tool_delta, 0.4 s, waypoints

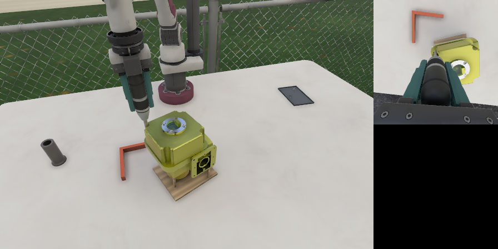R -123 296 425, 1 100 0, 96 -1 29, 35. Camera 561, -2 65 76, 100 4 0

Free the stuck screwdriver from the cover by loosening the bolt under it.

R498502500498498411465
